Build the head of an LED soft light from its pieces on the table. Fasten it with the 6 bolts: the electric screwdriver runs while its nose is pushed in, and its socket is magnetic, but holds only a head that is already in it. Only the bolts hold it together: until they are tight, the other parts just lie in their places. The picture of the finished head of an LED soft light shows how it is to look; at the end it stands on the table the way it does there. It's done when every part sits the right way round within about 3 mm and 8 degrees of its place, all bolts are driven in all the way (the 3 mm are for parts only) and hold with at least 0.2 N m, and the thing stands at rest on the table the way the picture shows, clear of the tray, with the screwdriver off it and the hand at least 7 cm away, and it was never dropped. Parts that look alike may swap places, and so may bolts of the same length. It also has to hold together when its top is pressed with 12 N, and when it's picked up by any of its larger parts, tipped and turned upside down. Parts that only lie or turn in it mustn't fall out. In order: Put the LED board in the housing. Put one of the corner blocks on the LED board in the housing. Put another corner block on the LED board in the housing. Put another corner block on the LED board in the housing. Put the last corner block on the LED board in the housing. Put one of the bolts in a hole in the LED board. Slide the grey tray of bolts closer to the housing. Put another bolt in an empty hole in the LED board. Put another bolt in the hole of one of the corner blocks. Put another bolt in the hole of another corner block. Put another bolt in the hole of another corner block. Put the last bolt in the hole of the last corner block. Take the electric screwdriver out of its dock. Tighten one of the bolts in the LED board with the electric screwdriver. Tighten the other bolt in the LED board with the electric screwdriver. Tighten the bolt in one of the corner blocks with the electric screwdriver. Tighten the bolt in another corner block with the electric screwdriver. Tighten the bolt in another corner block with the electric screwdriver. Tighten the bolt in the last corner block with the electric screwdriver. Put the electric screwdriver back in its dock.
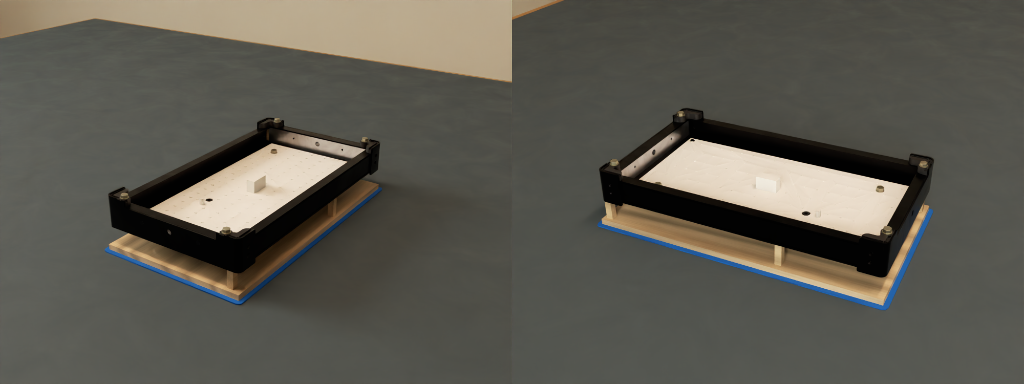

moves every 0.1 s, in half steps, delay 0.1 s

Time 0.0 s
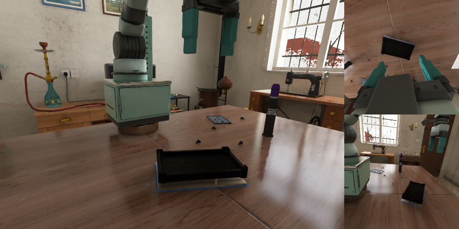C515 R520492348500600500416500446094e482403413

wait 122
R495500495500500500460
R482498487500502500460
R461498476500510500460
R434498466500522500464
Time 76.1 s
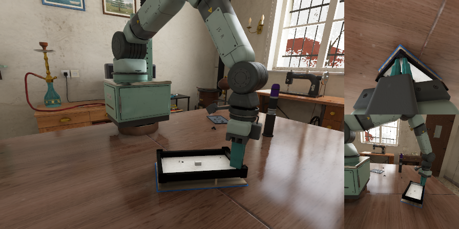C515 R546563358500600500446500416009e510440394

R498498502
R495498503500500500536
R495492503
R498484502
R500480502
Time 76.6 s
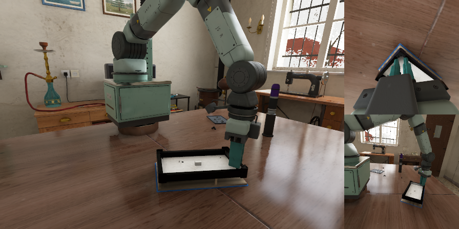C515 R545562358500600500446500416020e510439395

R500482500
R500488500
hold
hold
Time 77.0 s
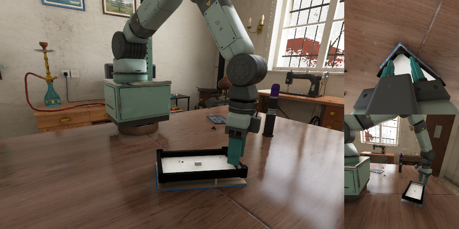C515 R545558358500600500446500416045e509437395

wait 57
R505498509
R511496522500502500500
R522494546500506500500
R532492571500510500500
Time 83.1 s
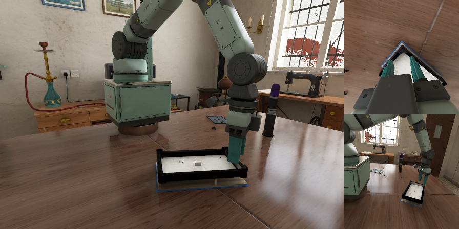C515 R546558361500600500446500416045e510436397

R543494595500512500512
R546496602500512500500
R546498600500512500500
R544502597500512500500
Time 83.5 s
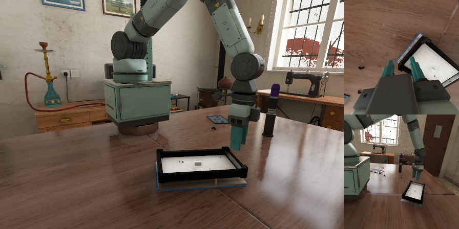C515 R554557378500600500439500421047e517431408

R544506597502512500500
R546508598502512500500
R546514600500512500500
R543518595500512500500
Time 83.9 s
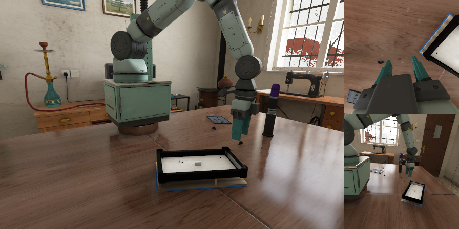C515 R563558399500600501432501426057e525431421

R538524584500510500500
R531528563500508500500
R519528537500506500500
R508526515
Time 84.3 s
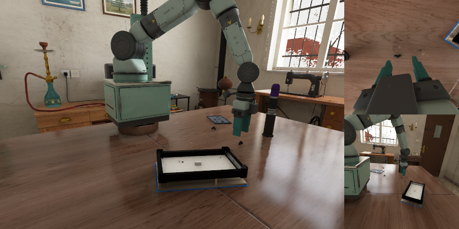C515 R571562417500600500427500432057e532434433

R502518502
R500508498
hold
hold
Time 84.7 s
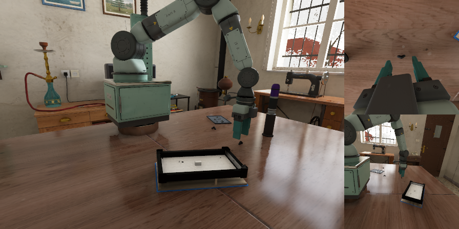C515 R572566419500600500426500433057e534437434

hold
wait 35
R497502504500502500460
R495506509500506500460
R490508515500510500460
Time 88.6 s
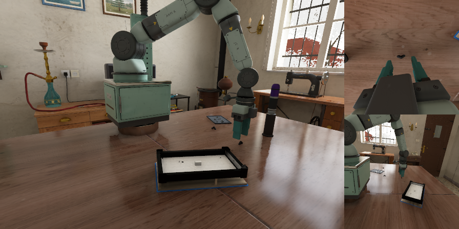C515 R572566419500600501425500433045e534437434

R489508517500512500468
R490510515500510500500
R495514509500506500500
R498516502
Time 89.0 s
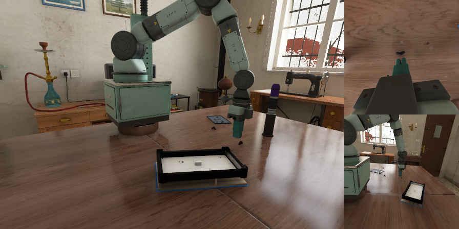C515 R569569422500600501421500439002e534437436

R500516500
R502514500
R505508497
R507502493
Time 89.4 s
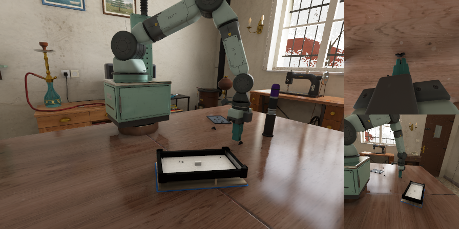C515 R570572422500600501420500439002e536440436

R508500489
R508500489
R506500489
R505498491500500500540
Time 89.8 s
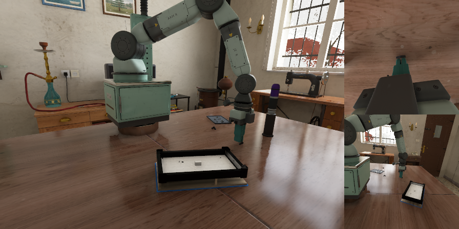C515 R571572420500600501420500439002e536441435

R505498495500500500540
R502496498500500500540
R500498500500500500528
hold
